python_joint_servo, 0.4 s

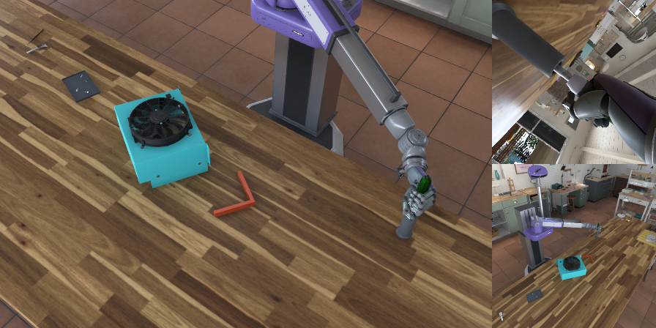R joints -63 77 279 -97 -31 13, 597 747 166, 99 -10 -10, 9 99 -9, 0, tips 35 63 103, 19 32 75, 5 29 74, -9 26 68, -19 28 65. Torso joints 650. Base. Camera 1494 859 1344, -51 -37 -77, -59 81 0
arm.servo_j([-1.094, 1.335, 0.279, -1.698, -0.549, 0.220])
arm.gripper.move(0.000)
arm.move_thumb(0.035, 0.063, 0.103)
arm.move_index(0.019, 0.032, 0.075)
arm.move_middle(0.005, 0.029, 0.074)
arm.move_ring(-0.009, 0.026, 0.068)
arm.move_little(-0.019, 0.028, 0.065)
torso.move(0.650)
base.move(0.000, 0.000, 0.000)

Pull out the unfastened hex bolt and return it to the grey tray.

arm.servo_j([-1.093, 1.430, 0.267, -1.537, -0.543, 0.036])
arm.move_thumb(0.034, 0.065, 0.102)
arm.move_index(0.019, 0.032, 0.073)
arm.move_middle(0.005, 0.029, 0.073)
arm.move_ring(-0.010, 0.026, 0.069)
arm.move_little(-0.017, 0.029, 0.055)
